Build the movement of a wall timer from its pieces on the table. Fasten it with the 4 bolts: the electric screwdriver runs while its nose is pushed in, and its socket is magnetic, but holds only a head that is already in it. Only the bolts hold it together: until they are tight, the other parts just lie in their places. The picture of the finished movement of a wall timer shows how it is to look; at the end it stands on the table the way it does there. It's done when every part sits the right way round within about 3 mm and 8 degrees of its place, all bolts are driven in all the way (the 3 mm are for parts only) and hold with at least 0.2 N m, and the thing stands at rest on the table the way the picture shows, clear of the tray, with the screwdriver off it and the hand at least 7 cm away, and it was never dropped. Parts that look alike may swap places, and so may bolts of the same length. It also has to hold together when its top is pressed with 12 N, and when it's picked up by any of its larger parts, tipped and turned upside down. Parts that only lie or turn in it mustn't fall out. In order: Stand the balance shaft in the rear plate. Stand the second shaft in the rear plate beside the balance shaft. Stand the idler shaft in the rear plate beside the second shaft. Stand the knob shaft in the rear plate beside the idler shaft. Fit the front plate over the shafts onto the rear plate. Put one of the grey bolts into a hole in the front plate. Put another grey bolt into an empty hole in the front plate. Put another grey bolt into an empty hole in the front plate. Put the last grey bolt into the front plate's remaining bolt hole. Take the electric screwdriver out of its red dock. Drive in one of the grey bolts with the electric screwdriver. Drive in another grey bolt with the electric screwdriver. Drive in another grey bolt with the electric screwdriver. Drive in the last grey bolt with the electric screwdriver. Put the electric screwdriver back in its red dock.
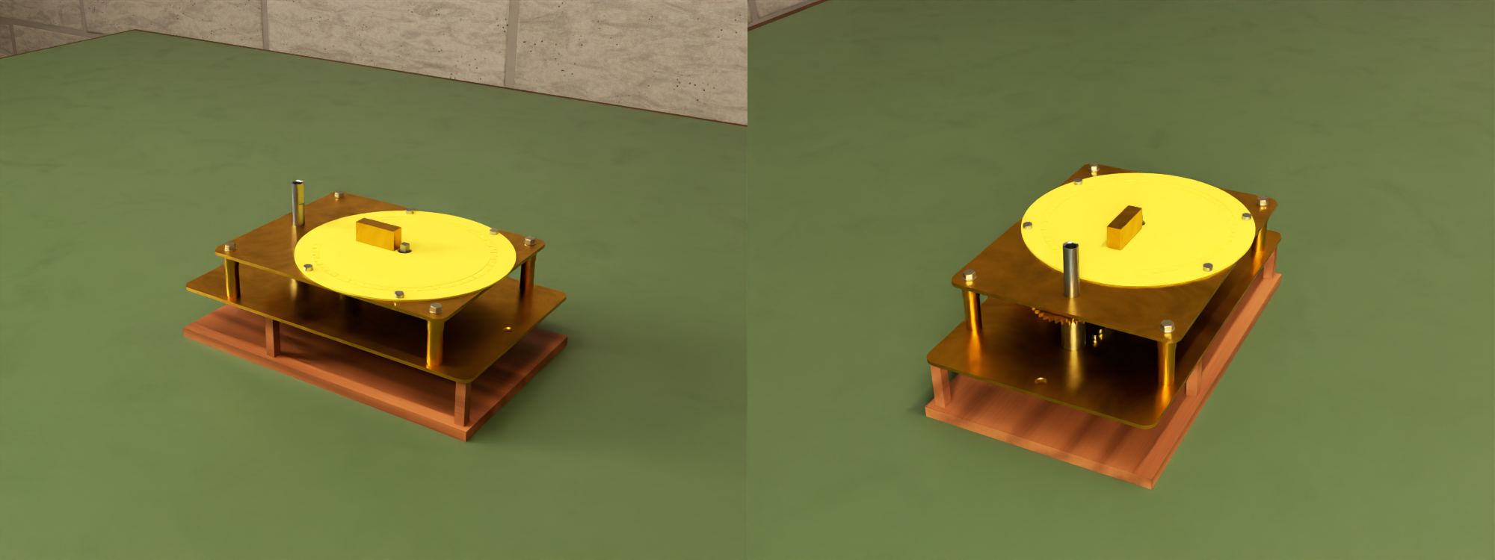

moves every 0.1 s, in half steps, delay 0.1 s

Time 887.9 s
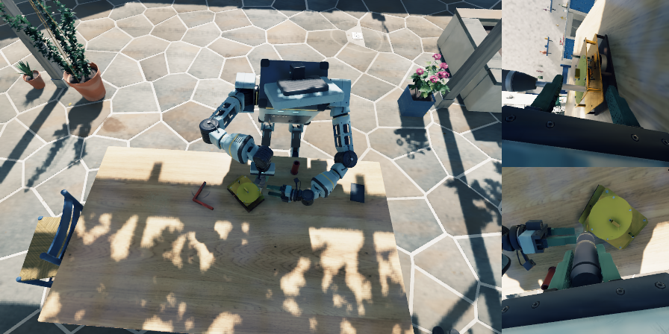C560 R511797407501600501400501506034e448756452 L520836412405517527516599495066e627815449

hold
hold
R501494502
hold
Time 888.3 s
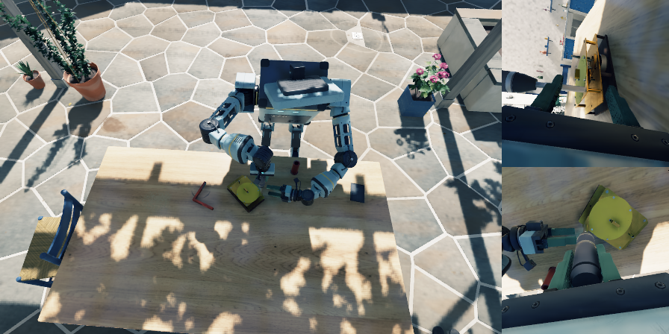C560 R511797407501600501400501506034e448756452 L520836412405517527516599495066e627815449

R502494503
R500494504
R498494504
R497494502
